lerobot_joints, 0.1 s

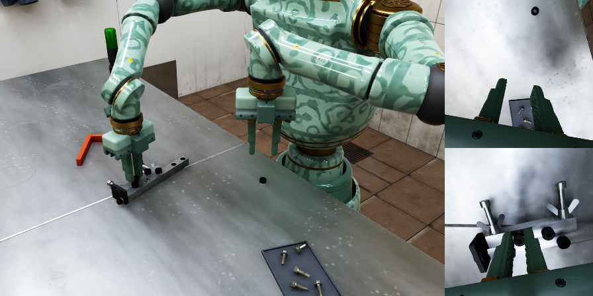R joints 107 0 -126 56 -85 75 -76, 601 -35 39, -1 0 -100, -97 -24 1, 16. L joints 96 53 -80 124 130 -119 162, 427 211 163, 0 0 -100, -76 65 0, 34. Torso joints 238. Base. Camera 951 760 613, -52 -68 -51, -79 61 0
{"right_j1.pos": 107.1, "right_j2.pos": -0.3, "right_j3.pos": -126.1, "right_j4.pos": 56.4, "right_j5.pos": -85.0, "right_j6.pos": 75.0, "right_j7.pos": -76.2, "right_grip.pos": 14, "left_j1.pos": 96.3, "left_j2.pos": 52.6, "left_j3.pos": -79.8, "left_j4.pos": 124.2, "left_j5.pos": 130.5, "left_j6.pos": -119.0, "left_j7.pos": 161.6, "left_grip.pos": 31, "t1.pos": 238.1, "forward.pos": 0.0, "left.pos": 0.0, "turn_left.pos": 0.0}

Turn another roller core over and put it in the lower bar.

{"right_j1.pos": 107.1, "right_j2.pos": -0.4, "right_j3.pos": -126.1, "right_j4.pos": 56.4, "right_j5.pos": -85.0, "right_j6.pos": 75.0, "right_j7.pos": -76.2, "right_grip.pos": 28, "left_j1.pos": 96.3, "left_j2.pos": 52.6, "left_j3.pos": -79.8, "left_j4.pos": 124.2, "left_j5.pos": 130.5, "left_j6.pos": -119.0, "left_j7.pos": 161.6, "left_grip.pos": 31, "t1.pos": 238.1, "forward.pos": 0.1, "left.pos": 0.2, "turn_left.pos": 0.0}
